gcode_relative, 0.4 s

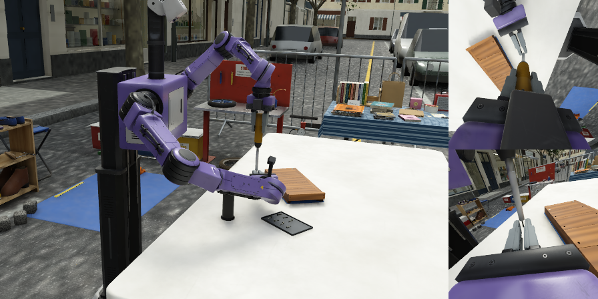R 461 -47 850, -35 93 -7, 94 35 0, 10. L 459 -37 1026, -1 0 -100, -98 19 1, 29. Base. Camera 610 -1597 1392, -17 95 -28, 98 19 3

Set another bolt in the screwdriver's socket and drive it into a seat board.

T1 G91 G1 X15.0 Y-29.3 Z-0.7 A-5.5 B1.5 C-0.7 S9.9
T2 G91 G1 X10.2 Y12.7 Z16.7 A0.0 B0.0 C0.0 S0.0
